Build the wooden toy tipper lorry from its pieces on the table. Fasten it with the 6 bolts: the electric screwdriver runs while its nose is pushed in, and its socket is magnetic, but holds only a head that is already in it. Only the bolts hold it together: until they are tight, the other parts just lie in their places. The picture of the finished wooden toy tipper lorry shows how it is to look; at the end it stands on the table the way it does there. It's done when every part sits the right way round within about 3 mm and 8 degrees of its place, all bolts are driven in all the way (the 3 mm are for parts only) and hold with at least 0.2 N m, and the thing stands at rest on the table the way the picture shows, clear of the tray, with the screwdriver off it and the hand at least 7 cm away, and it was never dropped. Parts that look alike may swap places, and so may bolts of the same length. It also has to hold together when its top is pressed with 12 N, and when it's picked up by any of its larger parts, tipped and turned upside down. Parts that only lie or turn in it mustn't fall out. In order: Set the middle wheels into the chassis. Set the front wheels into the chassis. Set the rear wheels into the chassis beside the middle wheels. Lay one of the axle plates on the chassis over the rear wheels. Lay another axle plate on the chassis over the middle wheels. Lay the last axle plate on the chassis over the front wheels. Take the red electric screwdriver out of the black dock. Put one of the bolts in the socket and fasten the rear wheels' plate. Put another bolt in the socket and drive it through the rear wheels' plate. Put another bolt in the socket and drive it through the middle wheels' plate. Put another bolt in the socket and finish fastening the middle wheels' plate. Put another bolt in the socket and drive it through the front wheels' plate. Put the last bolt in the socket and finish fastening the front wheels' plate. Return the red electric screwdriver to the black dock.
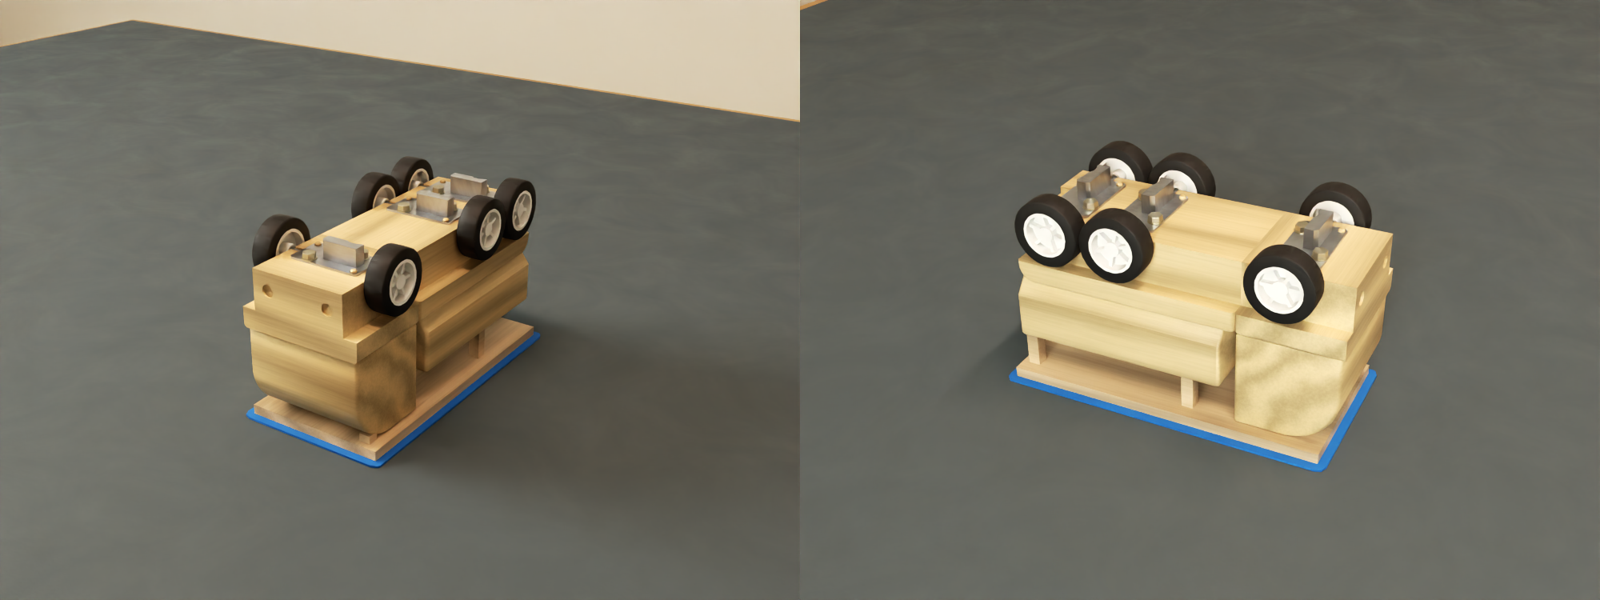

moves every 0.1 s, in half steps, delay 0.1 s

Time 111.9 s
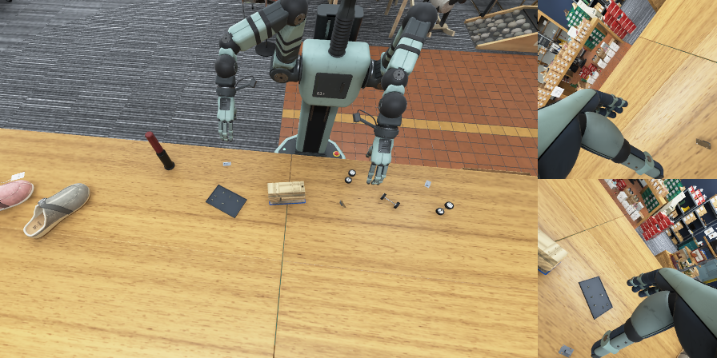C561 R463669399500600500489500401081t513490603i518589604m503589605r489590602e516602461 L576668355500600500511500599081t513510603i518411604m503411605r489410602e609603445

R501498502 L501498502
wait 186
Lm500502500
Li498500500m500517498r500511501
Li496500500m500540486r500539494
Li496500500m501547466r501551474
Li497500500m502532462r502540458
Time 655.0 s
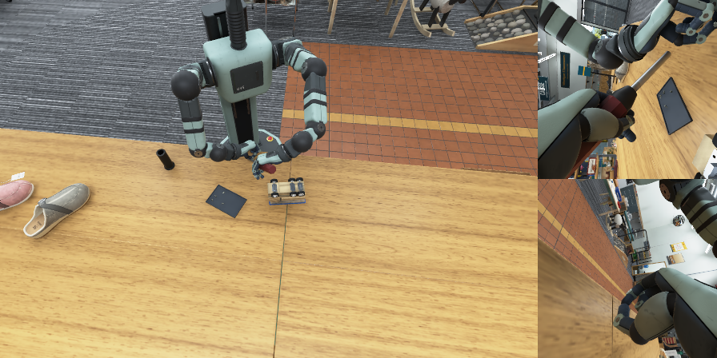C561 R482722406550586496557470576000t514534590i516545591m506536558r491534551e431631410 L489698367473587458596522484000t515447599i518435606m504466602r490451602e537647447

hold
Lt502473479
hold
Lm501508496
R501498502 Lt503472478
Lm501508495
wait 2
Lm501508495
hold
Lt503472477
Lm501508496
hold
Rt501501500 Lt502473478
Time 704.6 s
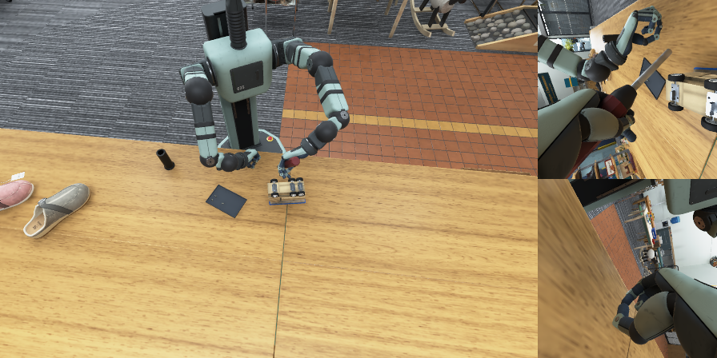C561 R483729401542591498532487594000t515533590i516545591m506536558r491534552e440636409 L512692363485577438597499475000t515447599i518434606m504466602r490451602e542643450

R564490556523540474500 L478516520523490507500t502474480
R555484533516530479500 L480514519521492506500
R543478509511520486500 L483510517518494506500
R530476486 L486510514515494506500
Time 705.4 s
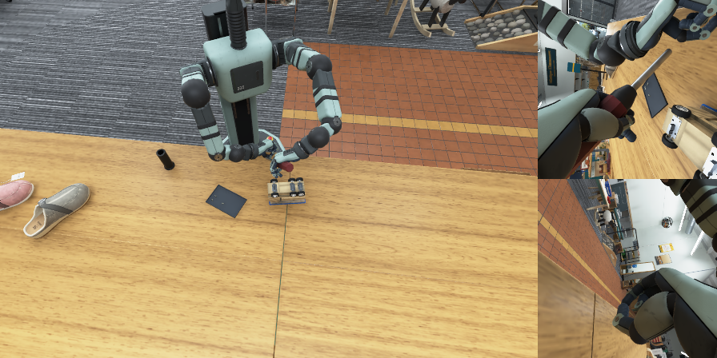C561 R502722408559581497555463575000t515533590i516544591m506536558r491534552e438637408 L506698369482589458598513486000t515447599i518435606m504466602r490451602e541645449

hold
hold
hold
hold
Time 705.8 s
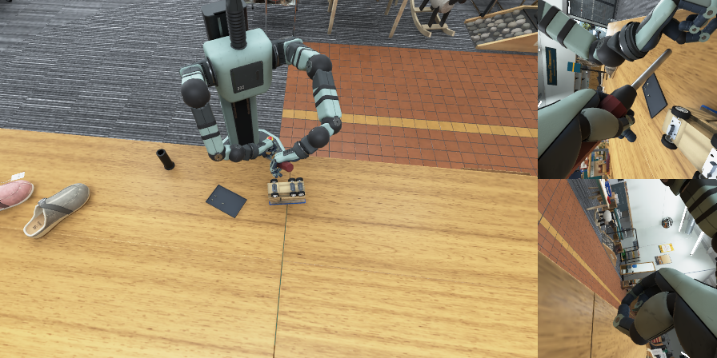C561 R502722408559581496555463575000t514533590i516544591m506536558r491534552e438637408 L506698369482589458598513486000t515447599i518435606m504466602r490451602e541645449

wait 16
Rt501502500
Ri500499500
hold
Rt500502499
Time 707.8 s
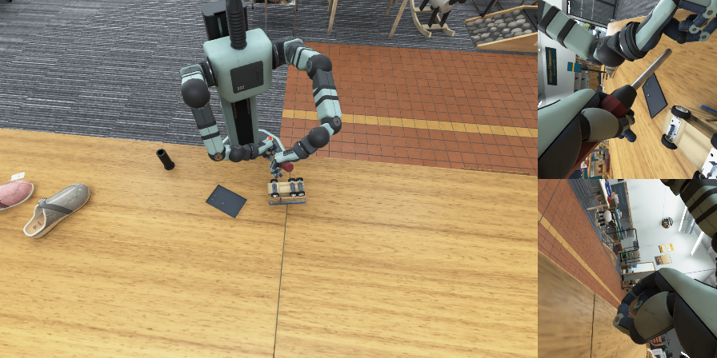C561 R502722408559581496555463575000t515534591i516545591m506536558r491534552e438637408 L506698369482589458598513486000t515447599i518435606m504466602r490451602e541645449

Ri500498499
hold
hold
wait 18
R493494501
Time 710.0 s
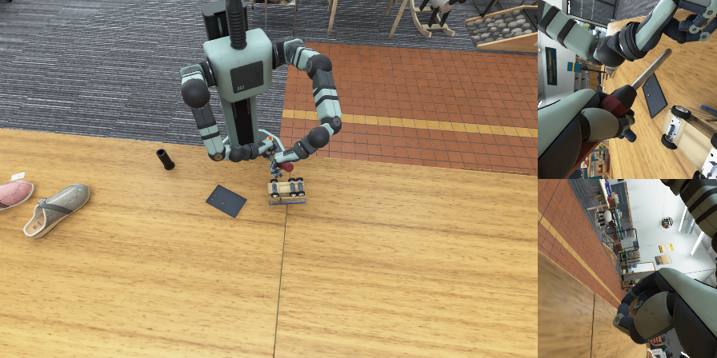C561 R502722408559581496555463575000t515534591i516545592m506536558r491534552e438637408 L506698369482589458598513486000t515447599i518435606m504466602r490451602e541645449

R479480496
R466468489501500502500
R461468475
R465476464
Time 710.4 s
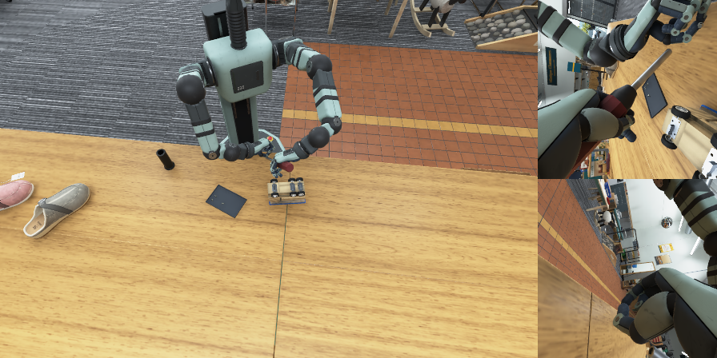C561 R497718406558581497556463574000t515534591i516545592m506536558r491534552e434634409 L506698369482589458598513486000t515447599i518435606m504466602r490451602e541645449

R475486463
R486494473
R494498487
hold
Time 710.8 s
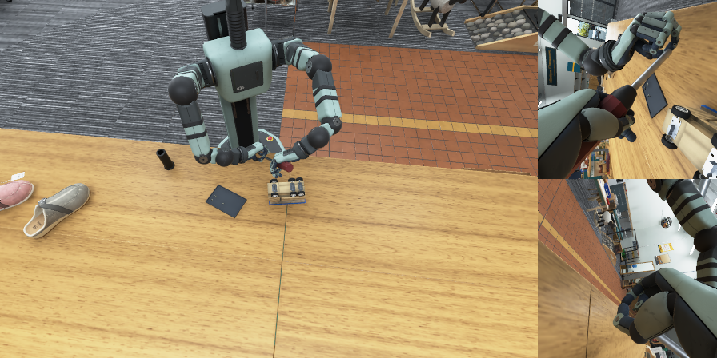C561 R492716398558581497556463574000t515534591i516545592m506536558r491534552e429634408 L506698369482589458598513486000t515447599i518435606m504466602r490451602e541645449

hold
hold
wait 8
Rt499502499
hold
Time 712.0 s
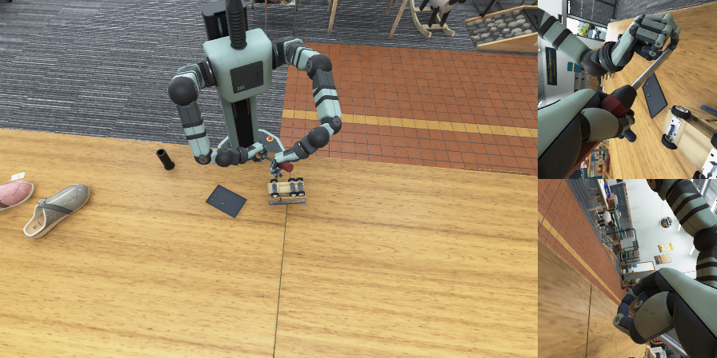C561 R492716398558581497556463574000t515534591i516545592m506536558r491534552e429634407 L506698369482589458598513486000t515447599i518435606m504466602r490451602e541645449

hold
hold
hold
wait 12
Rt501502499
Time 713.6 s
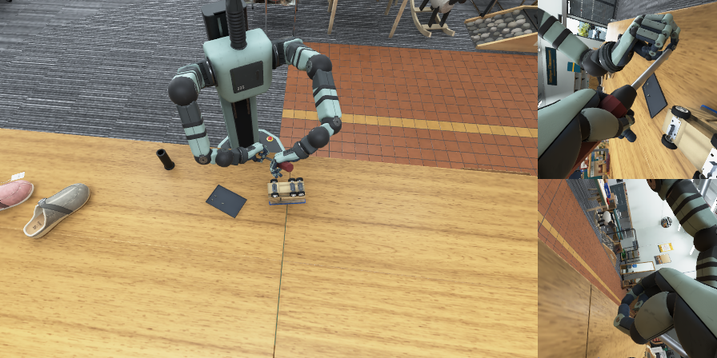C561 R492716398558581497556463574000t514534591i516545592m506536558r491534552e429634407 L506698369482589458598513486000t515447599i518435606m504466602r490451602e541645449

hold
hold
hold
Rt500502499
hold
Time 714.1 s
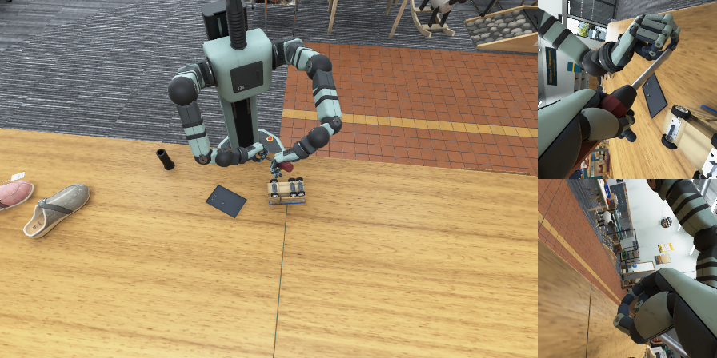C561 R492716398558581497556463574000t515534591i516545592m506536558r491534552e429634407 L506698369482589458598513486000t515447599i518435606m504466602r490451602e541645449

hold
hold
Lt502474481
hold
hold
Lt502473479m501507496
hold
hold
Lt502475480
Lt502475481
hold
Lm501508495
hold
Lm501507496
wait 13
R501498502505502496500
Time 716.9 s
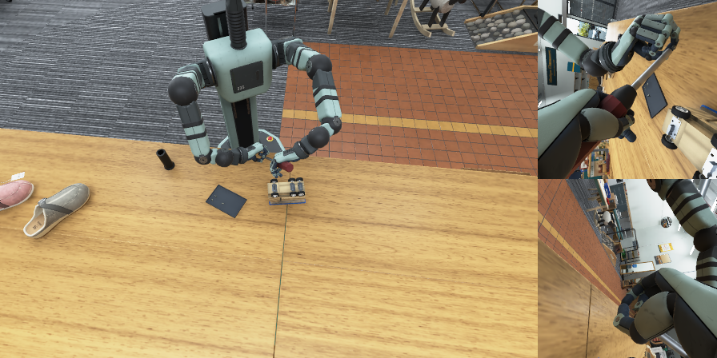C561 R492716398558581497556463574000t515534591i516545592m506536558r491534552e429634407 L506698369482589458598513486000t515447599i518435606m504467602r490451602e541645449

R501496502511506491500
R500494500515508490500e464528481
R500494500515506490500
R502496499514506489500
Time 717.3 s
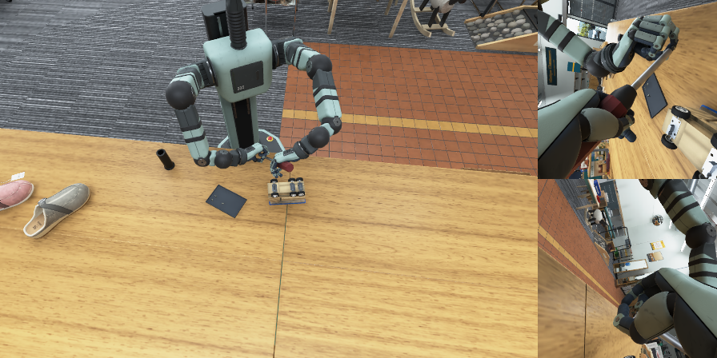C561 R492715398562578500556455570000t515534591i516545592m506536558r491534552e425637405 L506698369482589458598513486000t515447599i518435606m504467602r490451602e541645449

R503496500514508489500
R503496500515506490500e476532486
R502496499514506491500
R502496499508504494500e477524491
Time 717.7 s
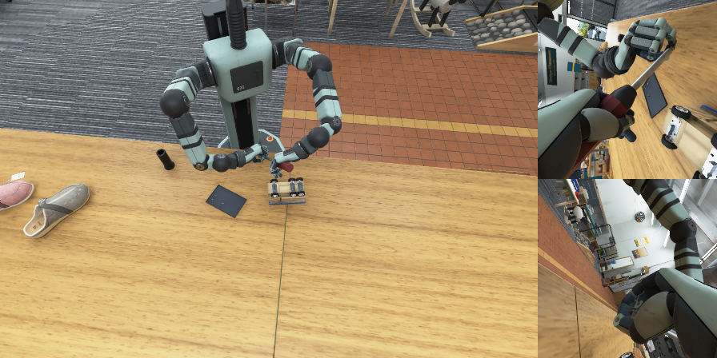C561 R493714398568573506555444561000t515534591i516545592m506536558r491534552e419643402 L506698369482589458598513486000t515447599i518435606m504467602r490451602e541645449

R501494502
R501494502
R503496500
R503496503
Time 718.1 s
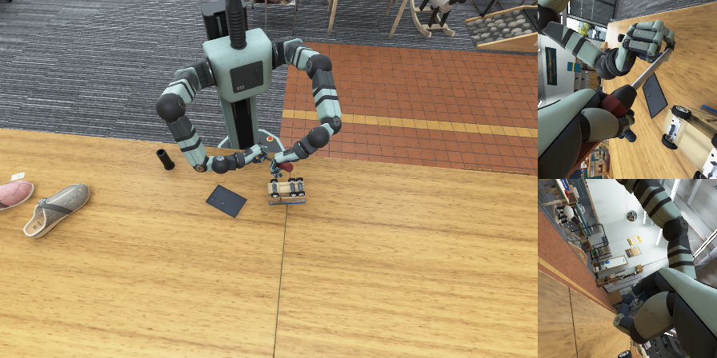C561 R493713397570571507555440558000t515534591i516545592m506536558r491534552e416645401 L506698369482589458598513486000t515447599i518435606m504467602r490451602e541645449

R503496503
R503496503
R501496504
R501496504490492503500
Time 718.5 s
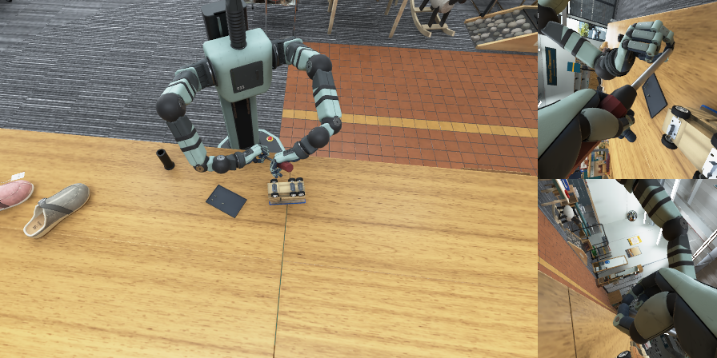C561 R494713397570571507555440558000t515534591i516545592m506536558r491534552e416645401 L506698369482589458598513486000t515447599i518435606m504467602r490451602e541645449

R500498503478484505500
R501498502471480506500
R500500500471478506500
R498500501480484504500
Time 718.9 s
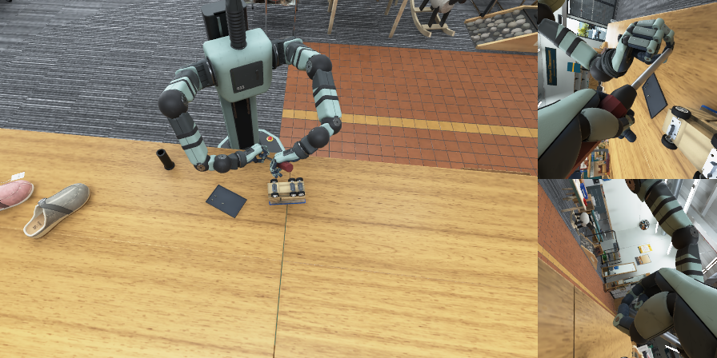C561 R494713397568573504550450570000t515534591i516545592m506536558r491534552e420642403 L506698369482589459598513486000t515447599i518435606m504467602r490451602e541645449

R498498501
R498498501
hold
R500500503
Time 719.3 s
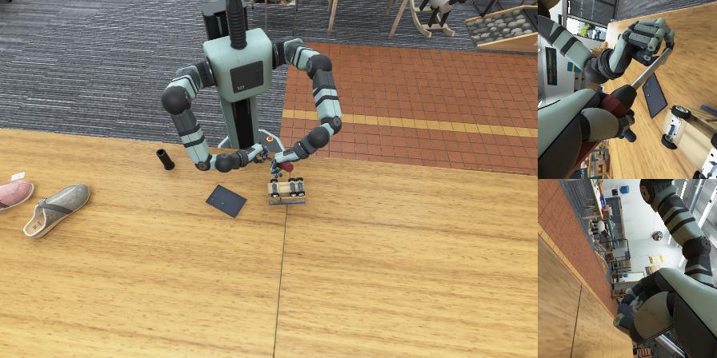C561 R493713396566575502546457578000t515534591i516545592m506536558r491534552e422640404 L506698369482589458598513486000t515447599i518435606m504467602r490451602e541645449

R498502507
R498504510
R496506511
R496508511
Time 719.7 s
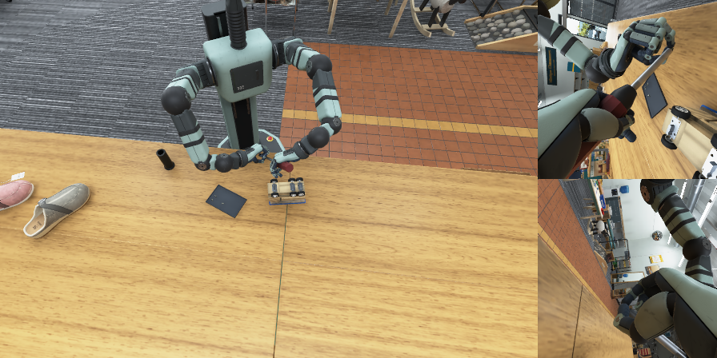C561 R493714397566575502546457578000t514534591i516545592m506536558r491534552e422640404 L506698369482589458598513486000t515447599i518435606m504467602r490451602e541645449

R496508511
R496506508
hold
hold
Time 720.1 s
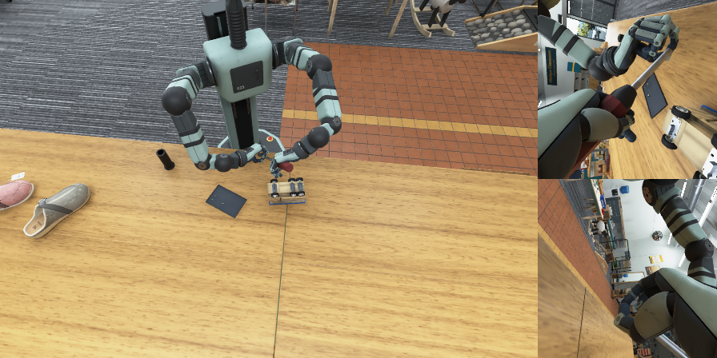C561 R492716398566575502546457578000t515535590i516544591m506536558r491534552e422641403 L506698369482589458598513486000t515447599i518435606m504467602r490451602e541645449

hold
hold
hold
hold
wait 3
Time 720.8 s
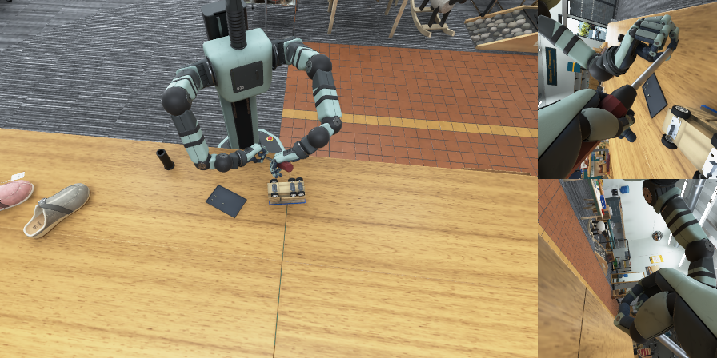C561 R492716398566575502546457578000t515535590i516544591m506536558r491534552e422641403 L506698369482589458598513486000t515447599i518435606m504467602r490451602e541645449

Lt502475482
hold
Lt502475481
Lt502474480m501506497
hold
Lt502475481
Lt502476482m501507496
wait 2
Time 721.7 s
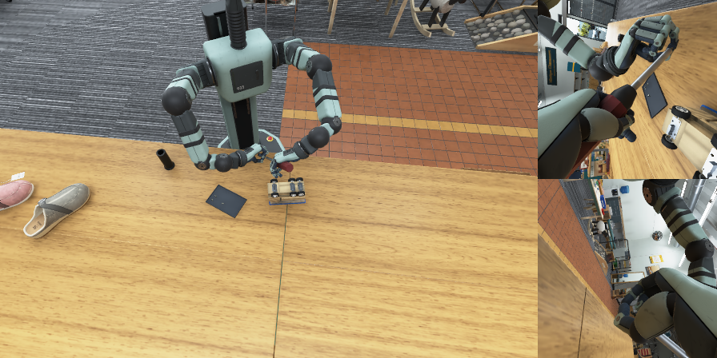C561 R492716398566575502546457578000t515535590i516544591m506536558r491534552e422641403 L506698369482589458598513486000t515447599i518435606m504466602r490451602e541645449

hold
hold
hold
hold
Lt501476482
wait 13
Lm501508495
hold
hold
Lm501507496
Li501509499
hold
hold
Li500506500
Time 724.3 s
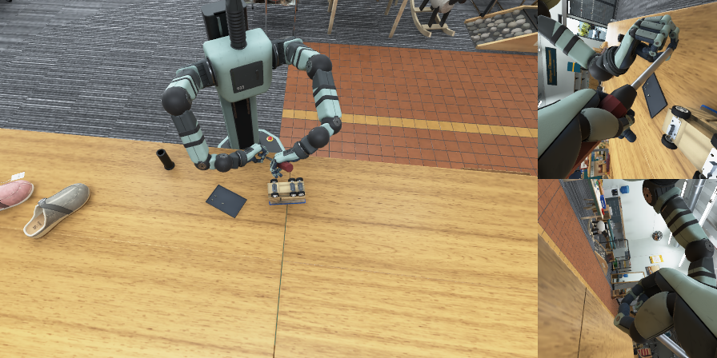C561 R492716398566575502546457578000t515535590i516544591m506536558r491534552e422641403 L506698369482589458598513486000t515447599i519436605m504467602r490451602e541645449

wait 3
Li500508499
hold
R495500504501504502500 L503492500496500498500
R481504505508510504500 L511480488489504496500i500506500
R470508501516520507500 L519468476479508494500
R467510485524530511500t500499500i500501500m500500501r500500501 L524462470466512489500
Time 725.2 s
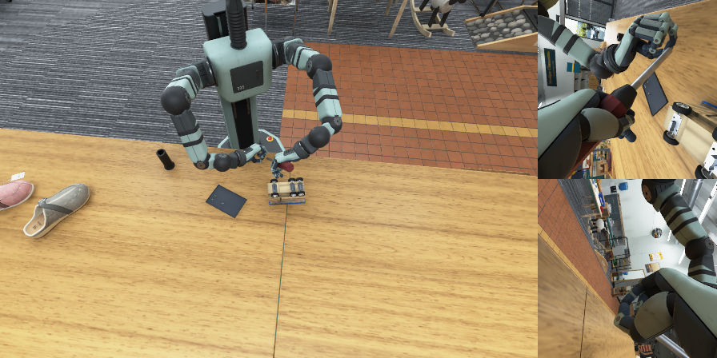C561 R490716399565576502549456575000t515535590i516544591m506536558r491534552e421640404 L507697367483588455598511484000t515447599i519436605m504467602r490451602e541645448

R469512474528538516500t500497500i499504500m500500502r500499503e459506500 L529460469455516485500
R467510472531542516500t500496500i499505500m500501503r500499504 L530462473451516484500
R467508472528544516500m500500502 L528466480451514481500
R469508471528544516500m500500502r500500501 L529468484451514478500
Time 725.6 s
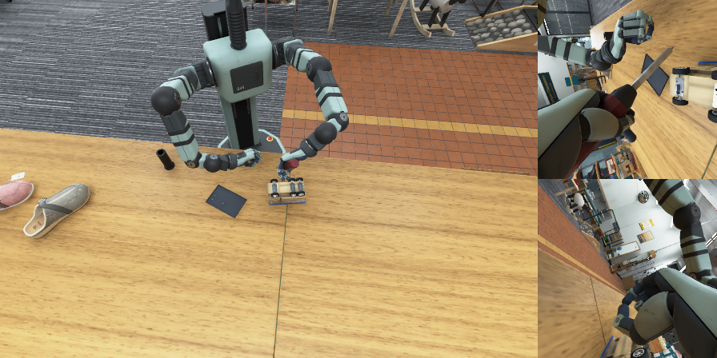C561 R483719394558582502570449549000t515532590i515547591m506536560r491534555e413640404 L513689359485572433596495473000t515447599i519436605m504467602r490451602e541646448

R469510471527546517500t500499500 L528476487452512479500
R469510471525546515500 L527492489455510480500
R468510470523546515500 L522506492465506482500
R469510471523546515500 L513516500481502490500
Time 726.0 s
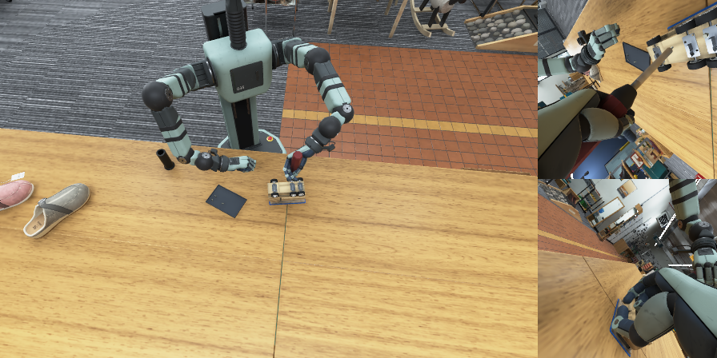C561 R476722387548588501587452512000t514530590i515549591m506536562r491534556e407637406 L519684354488547412591469471000t515447599i519436605m504467602r490451602e538639451

R470508473521548516500 L505518503i499507500
R470508473518548516500
R470508470518548516500 L501502504
R470508470517550515500
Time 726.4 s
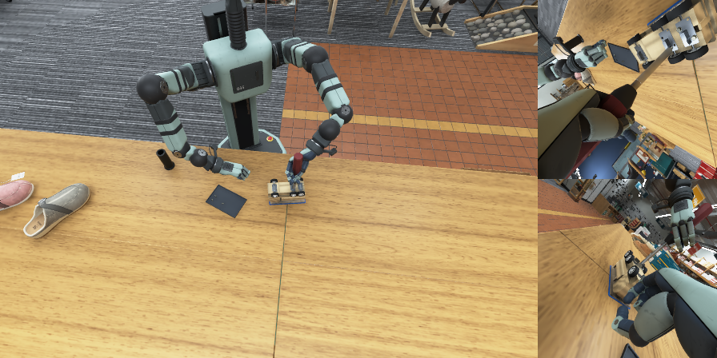C561 R469724380538593500589464473000t514530590i515549591m506536562r491534556e405632409 L521687353489540409589463473000t515447599i518435605m504467602r490451602e537639450

R469508471514550514500 L499498506i500509499
R470508473513550516500
R472510471513550516500
R472510471511552517500 Li500506500
